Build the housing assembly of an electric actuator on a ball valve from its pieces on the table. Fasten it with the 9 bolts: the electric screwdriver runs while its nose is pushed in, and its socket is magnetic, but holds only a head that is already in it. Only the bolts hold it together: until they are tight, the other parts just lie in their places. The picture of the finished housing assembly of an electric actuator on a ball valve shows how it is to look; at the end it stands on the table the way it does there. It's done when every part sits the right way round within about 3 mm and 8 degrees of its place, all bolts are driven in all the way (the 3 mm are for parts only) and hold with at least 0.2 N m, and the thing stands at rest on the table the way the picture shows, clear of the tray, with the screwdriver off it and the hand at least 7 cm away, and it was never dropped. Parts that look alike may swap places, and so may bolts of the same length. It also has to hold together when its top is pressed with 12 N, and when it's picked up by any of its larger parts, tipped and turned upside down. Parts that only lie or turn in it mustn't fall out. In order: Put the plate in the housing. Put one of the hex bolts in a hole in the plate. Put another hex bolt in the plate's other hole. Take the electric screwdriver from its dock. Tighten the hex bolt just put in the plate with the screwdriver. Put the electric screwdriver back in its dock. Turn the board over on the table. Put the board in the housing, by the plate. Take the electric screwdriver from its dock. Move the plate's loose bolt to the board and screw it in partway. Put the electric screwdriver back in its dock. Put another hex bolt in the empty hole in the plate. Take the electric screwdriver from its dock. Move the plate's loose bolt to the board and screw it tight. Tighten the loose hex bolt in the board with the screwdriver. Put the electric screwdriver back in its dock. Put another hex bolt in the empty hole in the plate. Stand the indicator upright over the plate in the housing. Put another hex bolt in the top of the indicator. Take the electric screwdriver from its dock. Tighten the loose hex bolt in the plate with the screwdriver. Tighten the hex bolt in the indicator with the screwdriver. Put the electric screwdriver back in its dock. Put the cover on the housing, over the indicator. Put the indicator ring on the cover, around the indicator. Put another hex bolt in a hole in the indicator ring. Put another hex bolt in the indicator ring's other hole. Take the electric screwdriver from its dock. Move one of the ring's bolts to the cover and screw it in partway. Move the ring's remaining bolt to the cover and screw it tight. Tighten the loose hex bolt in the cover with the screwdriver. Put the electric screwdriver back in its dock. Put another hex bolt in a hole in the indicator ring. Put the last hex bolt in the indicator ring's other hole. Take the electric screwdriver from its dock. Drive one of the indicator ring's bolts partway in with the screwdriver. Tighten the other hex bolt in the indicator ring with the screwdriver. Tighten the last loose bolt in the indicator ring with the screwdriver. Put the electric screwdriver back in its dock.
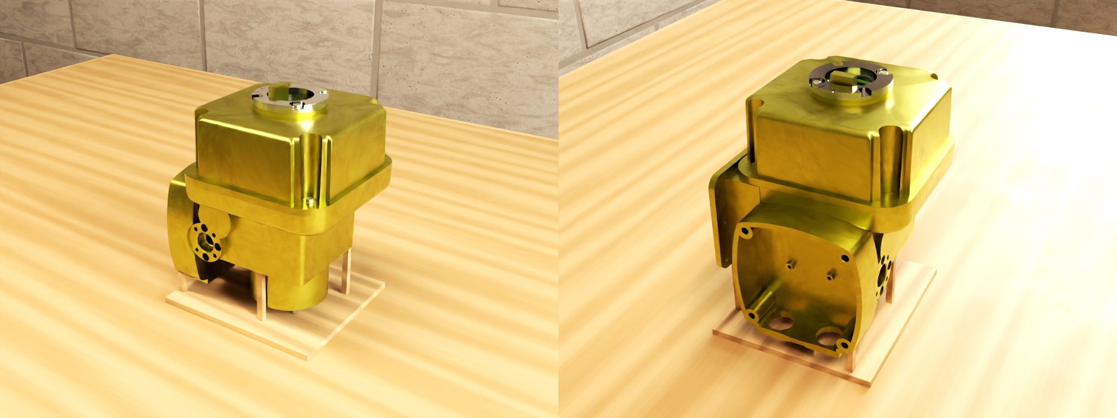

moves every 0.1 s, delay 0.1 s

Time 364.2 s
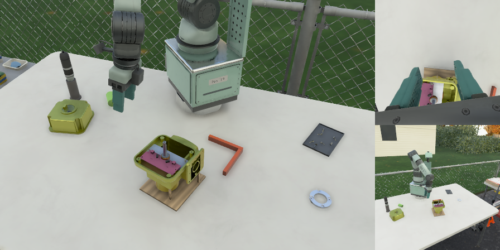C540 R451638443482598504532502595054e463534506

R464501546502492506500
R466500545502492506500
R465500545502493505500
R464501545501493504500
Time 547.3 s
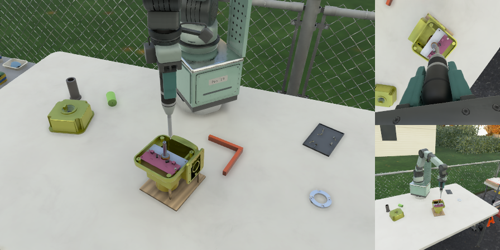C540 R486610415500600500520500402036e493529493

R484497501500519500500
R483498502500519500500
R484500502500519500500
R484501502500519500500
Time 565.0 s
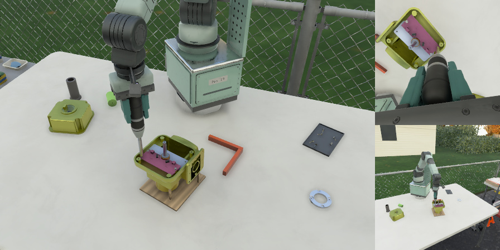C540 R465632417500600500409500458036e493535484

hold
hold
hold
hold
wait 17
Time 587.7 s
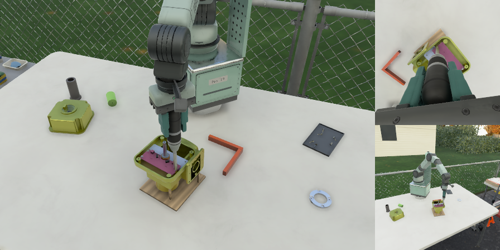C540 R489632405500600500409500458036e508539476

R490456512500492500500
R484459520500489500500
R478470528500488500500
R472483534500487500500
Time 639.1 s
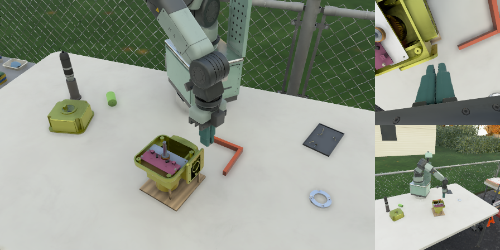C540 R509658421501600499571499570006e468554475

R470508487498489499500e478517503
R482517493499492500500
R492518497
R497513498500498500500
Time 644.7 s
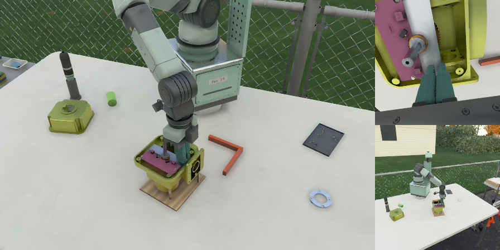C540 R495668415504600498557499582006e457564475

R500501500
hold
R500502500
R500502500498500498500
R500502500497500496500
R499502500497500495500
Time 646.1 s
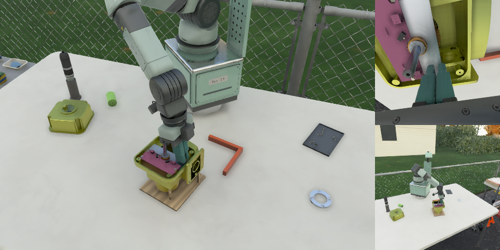C540 R494669415514599491557500582006e452565479

hold
Re532472494
R500500500500500500514
R500498499500500501504
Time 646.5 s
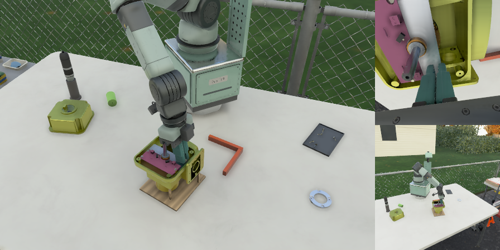C540 R494669415514599490557500582006e456562478

R499500500
hold
R500500500500500500500
hold
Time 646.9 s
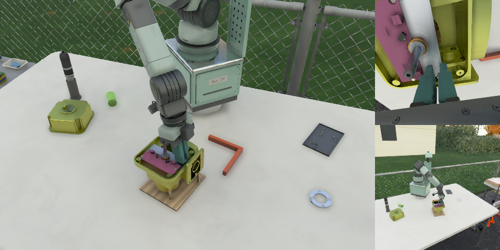C540 R494669415514599491557500582010e460558477

hold
hold
hold
hold
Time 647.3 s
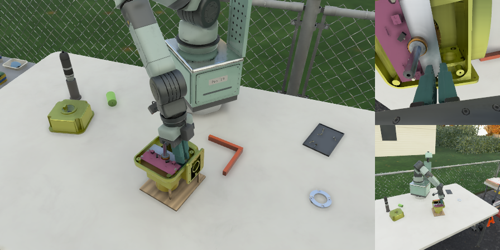C540 R494669415514599491557500582010e460558477

hold
hold
hold
hold
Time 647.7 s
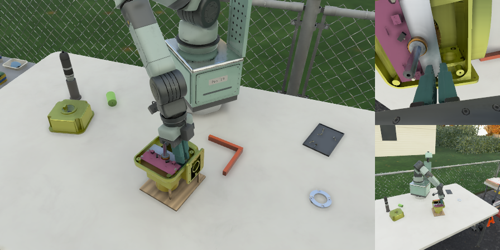C540 R494669415514599491557500582010e460558477

hold
hold
hold
hold
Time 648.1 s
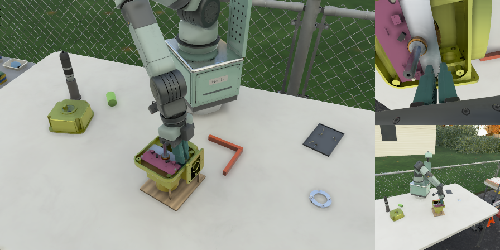C540 R494669415514599491557500582010e460558477

hold
hold
hold
hold
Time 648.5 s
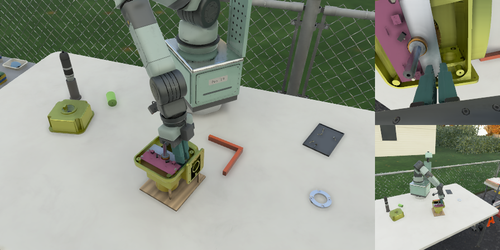C540 R494669415514599491557500582010e460558477

hold
hold
hold
hold
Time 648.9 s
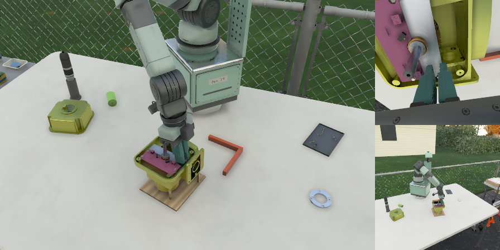C540 R494669415514599491557500582010e460558477

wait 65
R500499500
R500496501
R500491501
R499485501500503500500
R498480502500507500505
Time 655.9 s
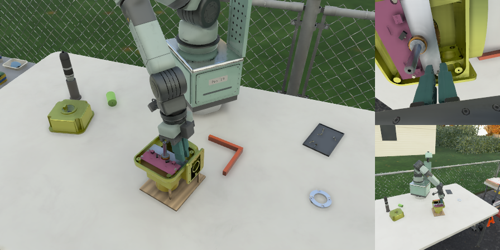C540 R494666415514599491558500582010e460557478

R497479504501512501500
R496479505501517501504
R495481506501519501500
R494481506501520501500
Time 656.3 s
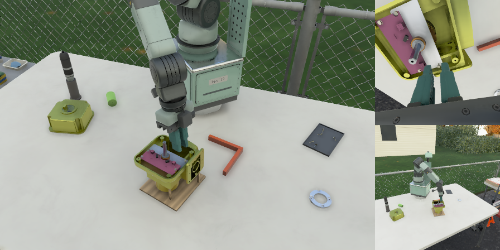C540 R493657417511599489572500569015e463550483

R493482507501520500500
R492484508501519500504
R489486510501519500500
R487489511501520501506
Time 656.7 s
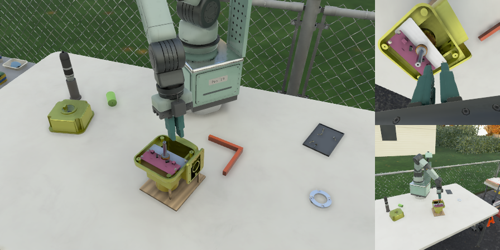C540 R490650420507599488589500546014e468542488

R485493513500520500500
R483496513500519500508
R481498514500519500500
R480500514500519500510
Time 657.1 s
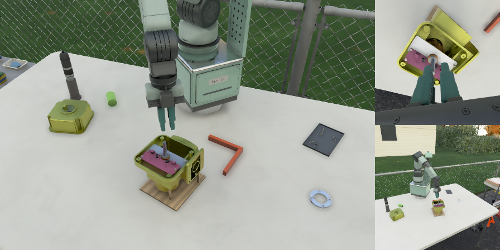C540 R483647426503599487598500519021e471536493

R480500515500519500500
R479500517500520500500
R480499516500520500500
R480500516500520500504
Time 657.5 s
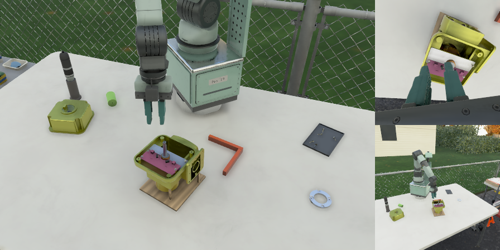C540 R475647432499599486600500490025e473532498

R480499515500519500500
R479500517500519500500
R478499517500519501500
R479499516500519501504
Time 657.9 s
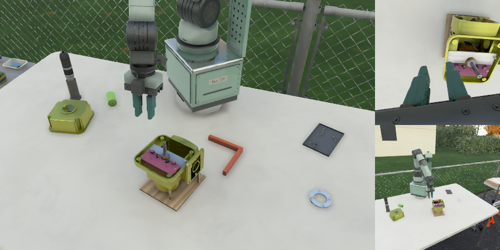C540 R466647439495599487593499463029e475530502

R480499516500520500500
R481500516500520500500
R480501517500519500500
R480501518500519500504
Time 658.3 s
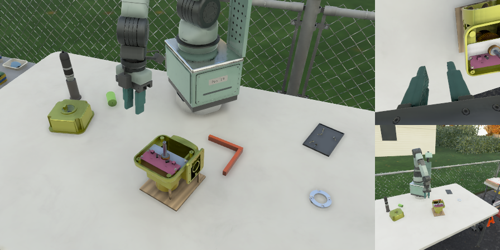C540 R458647446491599488579500438033e476528504

R479500518500519501500
R480500517500519501500
R481500517500519500500
R480500517500520500504
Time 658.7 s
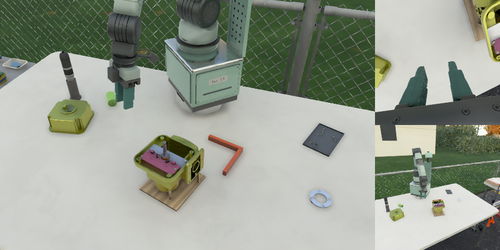C540 R449647453488599491558500419037e477527506

R480500517500520501500e497499505
R481500518500519501500
R482500521499519502500
R483500523499519502504
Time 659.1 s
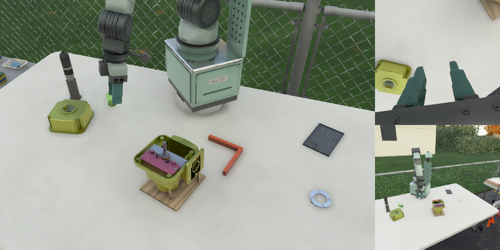C540 R441647461485599495533500406041e476526508

R485499525500519503500
R487499528500519504500
R489499529500519505500
R490500532500519505504
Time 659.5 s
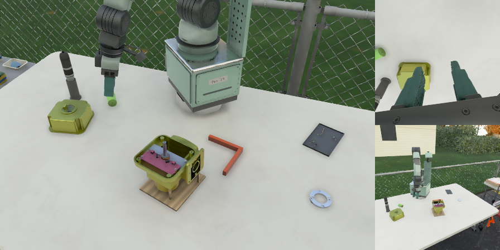C540 R435647472479598499506500400045e478525510

R492500533500518505500
R492499534501518506500
R491499536501519506500
R491498537502519506504
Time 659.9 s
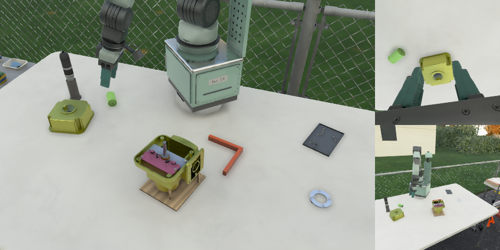C540 R432647486472596506479500402049e483523511

R492499537502518506500
R493500536503518506500
R493504534504518506500
R492508532504518507503
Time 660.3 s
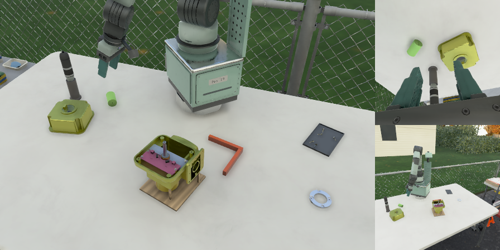C540 R429647501467593516454499411053e486522510

R492514530505518507500
R493519527506517507500
R494524523506517507500
R494529522507517508500
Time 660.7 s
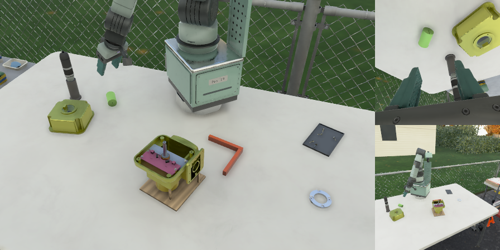C540 R426653513465588532433500426056e485528498

R493533519508516508500
R492535516509515507500
R493537515510516507500
R494537515510516506500e479555468
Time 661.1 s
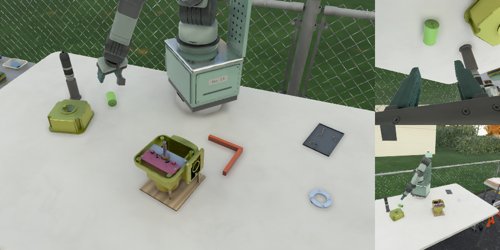C540 R422667521465579550417500444056e481548474

R494536513509515505500
R494534512509515505500
R495531511509513504500
R496527509507510503500
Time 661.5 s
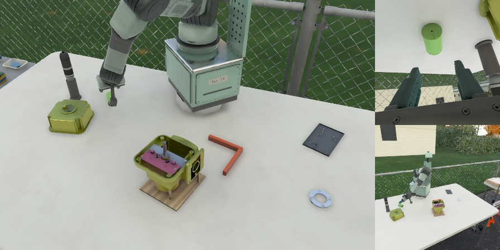C540 R420682527473568568407500463056e472570463

R498521505504506501500
R499515502
R500508500
R500504500
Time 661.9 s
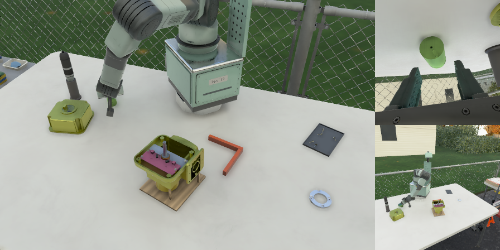C540 R419690529478564573404500471056e466582461

hold
hold
hold
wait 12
R500504500e497502501
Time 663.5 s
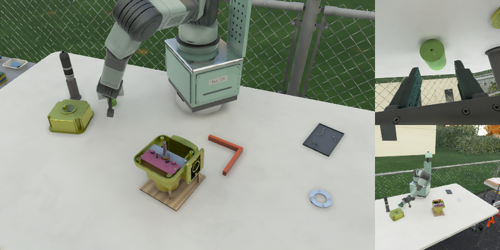C540 R419691529477564573404500470056e466583461

R500508500
R500513500
R500516500
R500514500
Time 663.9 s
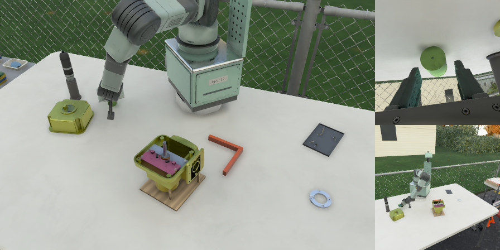C540 R419695529477564573404500470056e465585461

R500509500
R500505500
hold
R500501500
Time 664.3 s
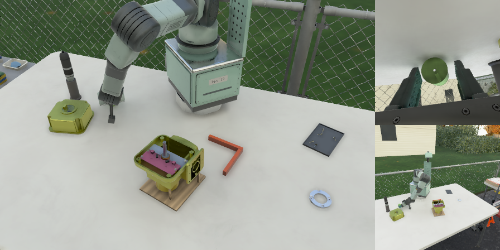C540 R419698529477564573404500470056e464590460

hold
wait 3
R500500500500500501460
R500500500500500501460
R500500500500500500460
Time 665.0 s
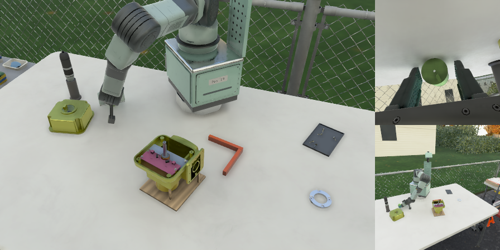C540 R419698529477564573404499470048e464590460

R500500500500500500460
hold
hold
hold
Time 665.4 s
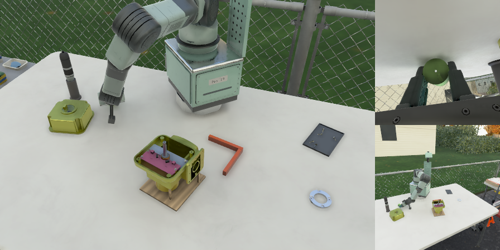C540 R419698529477564573404499470035e465590459

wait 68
R500497500
R500491500
R501482499499501499500
R503473496495502498500
R506464491491503497500
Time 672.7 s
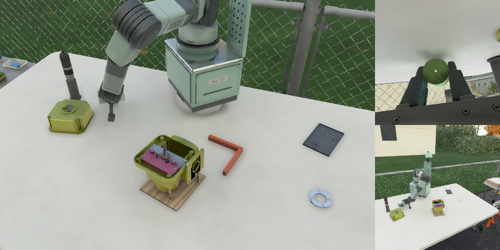C540 R419695529477565573404499471035e465586460

R510459485486503496500e496429536
R512456482483504495500
R511456482482505495500
R511455482482505495500
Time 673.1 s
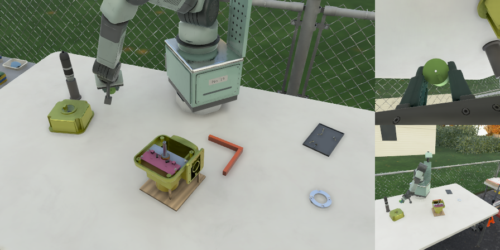C540 R423678523484578560403499475035e464558474

R511453481481505495500
R510454480481504496500
R510454479481505496500
R510459476483505496500
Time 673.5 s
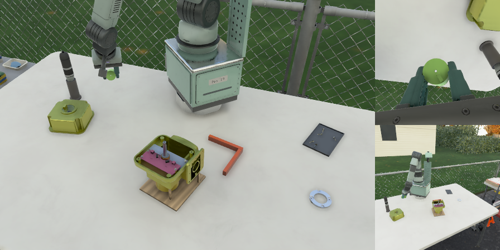C540 R427659515492592538402499481035e470533500

R508465471484504497500
R507472466486504497500
R505480461489505498500
R505487454490505498500
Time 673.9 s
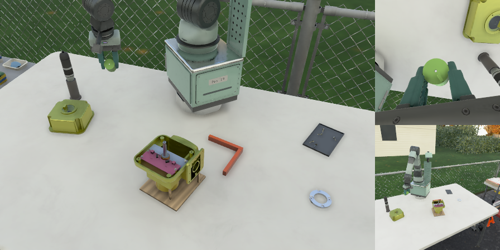C540 R431644504497599516401499488035e479523516

R506495450492504499500
R508500448493504499500
R512501446492505500500
R516500448491505500500
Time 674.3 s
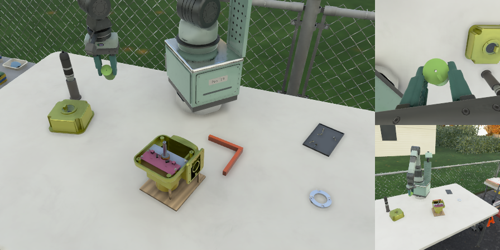C540 R433641483500600505400500494035e480523513

R521499451490505500500
R527499452489505500500
R531499455488505500500
R535499458487504500500
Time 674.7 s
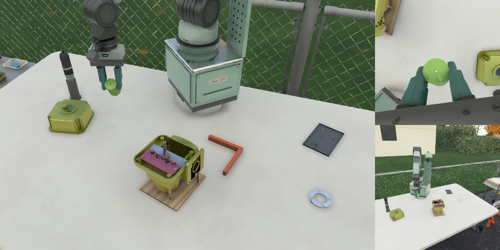C540 R442641462499600491400499502035e482524509

R538499460486504500500
R540498460486505501500
R540497459486505501500
R539497459486504501500
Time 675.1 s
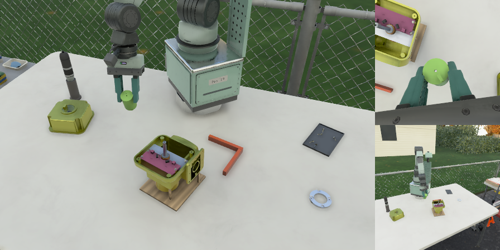C540 R457640445497596472400500509035e487523508

R538498460486504502500
R538500462486505502500
R535502465486504502500
R528506470486503502500e495509483
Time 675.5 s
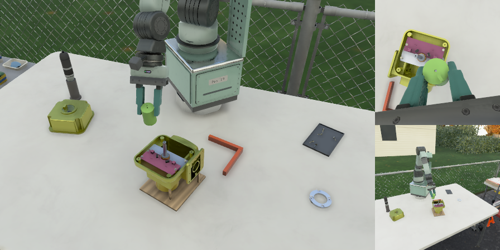C540 R473639428492589454401499516035e491523504

R516511479487503502500
R508512488489502502500
R503510494492501501500
R502506497495500501500
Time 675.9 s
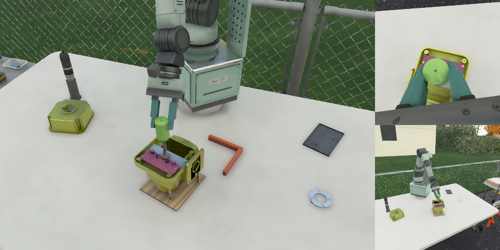C540 R481643418487579440402499520035e488528497

hold
hold
hold
hold
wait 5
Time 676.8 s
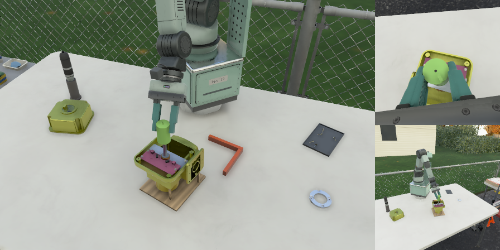C540 R482645417487576436402499520035e485529495

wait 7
R500502499500502500500
R501505498499504500500
R501512499499504500500
R500520500
R500524501
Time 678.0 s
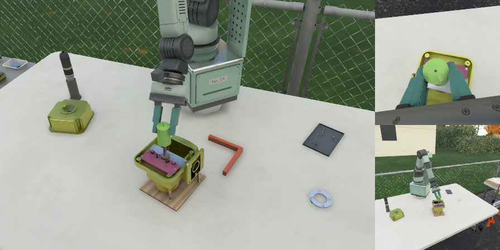C540 R482647417484575436403500524035e486531492

R499522501
R500517501
R500510500
hold
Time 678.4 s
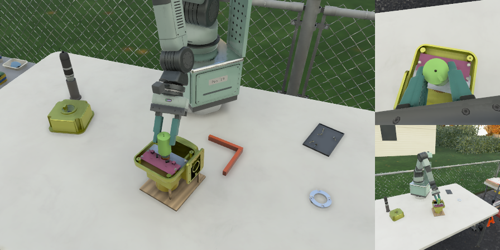C540 R482656417484575436403500524035e481537486

R500501500
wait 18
R500501499
hold
hold
